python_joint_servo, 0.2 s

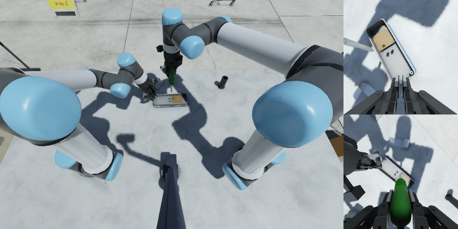R joints 32 11 94 105 90 -12, 467 -11 240, 0 1 -100, 68 -73 0, 31. L joints 16 6 129 140 71 77, 432 94 94, 0 -35 -94, -87 46 -17, 6. Camera -96 -1 845, 46 -1 -89, -2 -100 0
right.servo_j([0.550, 0.191, 1.638, 1.835, 1.563, -0.202])
right.gripper.move(0.031)
left.servo_j([0.271, 0.106, 2.245, 2.446, 1.231, 1.347])
left.gripper.move(0.006)

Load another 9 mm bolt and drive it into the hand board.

right.servo_j([0.539, 0.187, 1.687, 1.875, 1.570, -0.239])
right.gripper.move(0.021)
left.servo_j([0.388, 0.175, 2.310, 2.756, 1.335, 1.470])
left.gripper.move(0.008)
